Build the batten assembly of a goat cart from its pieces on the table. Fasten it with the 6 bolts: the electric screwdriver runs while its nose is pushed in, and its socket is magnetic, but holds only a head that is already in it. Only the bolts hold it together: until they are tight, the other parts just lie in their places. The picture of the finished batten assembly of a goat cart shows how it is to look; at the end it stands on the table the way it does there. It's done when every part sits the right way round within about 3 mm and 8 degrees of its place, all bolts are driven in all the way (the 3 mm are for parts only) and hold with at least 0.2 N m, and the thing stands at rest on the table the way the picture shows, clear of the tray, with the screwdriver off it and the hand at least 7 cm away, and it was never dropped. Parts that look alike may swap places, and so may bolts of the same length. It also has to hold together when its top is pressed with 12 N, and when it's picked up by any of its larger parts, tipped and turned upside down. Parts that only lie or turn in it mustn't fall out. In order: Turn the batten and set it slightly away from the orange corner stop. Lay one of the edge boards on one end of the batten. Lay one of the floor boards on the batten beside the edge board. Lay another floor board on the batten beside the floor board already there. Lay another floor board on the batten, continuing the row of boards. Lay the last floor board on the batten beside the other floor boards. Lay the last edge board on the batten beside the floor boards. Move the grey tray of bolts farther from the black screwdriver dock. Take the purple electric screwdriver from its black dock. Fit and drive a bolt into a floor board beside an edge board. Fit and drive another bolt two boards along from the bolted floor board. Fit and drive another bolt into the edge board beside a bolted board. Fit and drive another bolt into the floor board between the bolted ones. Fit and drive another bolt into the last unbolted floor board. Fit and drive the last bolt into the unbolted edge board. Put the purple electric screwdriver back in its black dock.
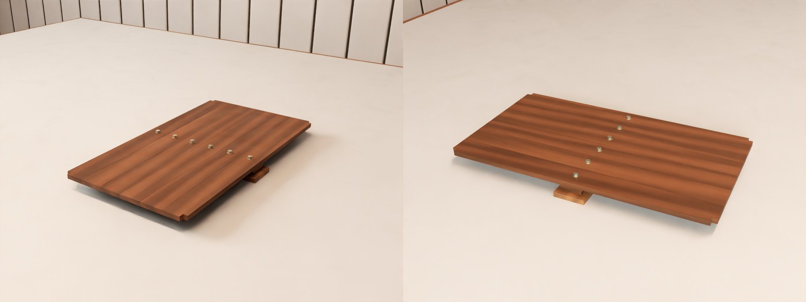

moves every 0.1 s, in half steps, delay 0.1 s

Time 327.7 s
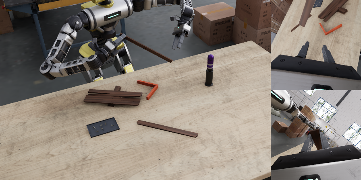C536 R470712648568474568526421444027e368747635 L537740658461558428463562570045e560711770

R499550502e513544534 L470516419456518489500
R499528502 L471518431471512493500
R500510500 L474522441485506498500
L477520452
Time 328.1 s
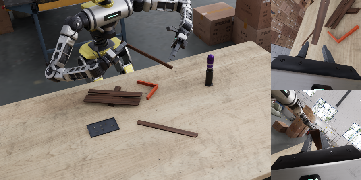C536 R470719649568474569526421444027e369753640 L530744643456543421473578557045e560719758

L482518465498500499500
L489512480499500498500
hold
hold
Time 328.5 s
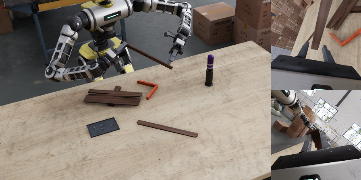C536 R470719648568474569526421444027e369753639 L527746638456542421474579556045e560721753

hold
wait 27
L499502496
L497506488
L493510483
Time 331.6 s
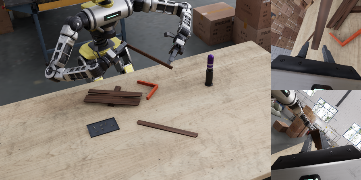C536 R470719649568474569526421444027e369753639 L527747637456542421474579556045e560721752

L494508485
L497504488
L498502492
L497502495
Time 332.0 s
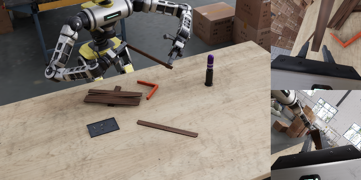C536 R470719649568474569526421444027e369753639 L526748634456542421474579556045e560722749

hold
hold
L500500500500500500470
hold
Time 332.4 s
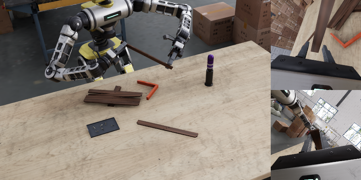C536 R470719649568474569526421444027e369753639 L526749634456542421474579556031e560722749

hold
hold
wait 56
R500500500500500500519e503506503
hold
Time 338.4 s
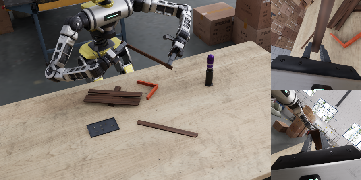C536 R470719648568474569526421444044e370754640 L526749633456542421474579556028e560723749

Re504508507
L500500500
R495502495
R488508485e500508508
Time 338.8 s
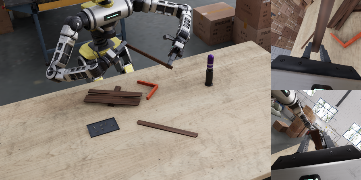C536 R470719648568474569526421444046e370755641 L526749634456542421474579556028e560722749

R485516469498500499500
R486524454490500494500 L500500500
R502522454476502488500
R535512468456502476500
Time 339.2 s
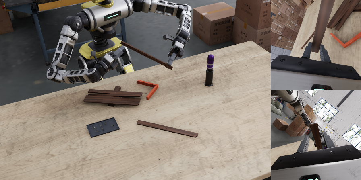C536 R467724639567477570522415451046e373755640 L526749633456543421474579556028e560722749

R559504482444500469500 L494502500500502506500
R565500489442502468500 L475504500500506515500
R560500492449502470500 L452508500499512527500
R551500497461502477500 L432508500498516538500
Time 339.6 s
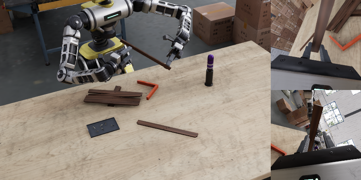C536 R481724636564492576499400491046e390754633 L520750634448537423468575558028e558727747

R544500501469502484500 L423510498496520547500
R538498502472502487500 L419508499496522549500
R535498505476502488500 L419510501496522549500e458570474
R531500515485502492500 L419510501496520549500
